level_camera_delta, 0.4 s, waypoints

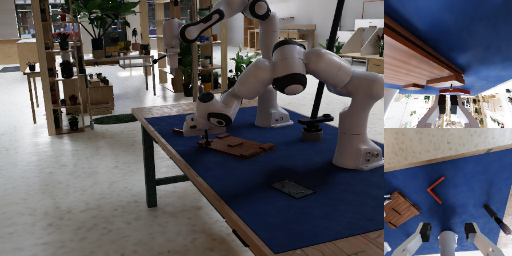R -116 280 2209, 0 100 0, -15 0 99, 50. L 40 551 1876, -3 80 59, -99 4 -11, 6. Camera 610, -1 26 97, 100 3 0

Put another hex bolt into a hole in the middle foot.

R500500500 L546462414496459464501
